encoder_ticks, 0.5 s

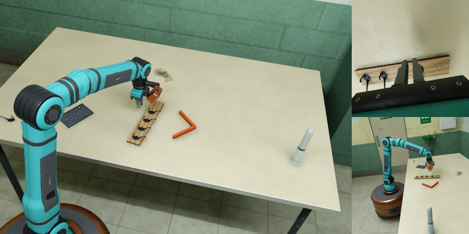R joints -5 9 104 2 68 75, 718 62 68, -1 3 -100, 94 33 0, 12. Base. Camera -185 -754 1199, 59 39 -71, 59 -80 5
1992,2148,3226,2065,2825,2899,12,0,0,2048

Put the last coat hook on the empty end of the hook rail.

1867,2066,3324,2062,2807,2986,12,0,0,2048
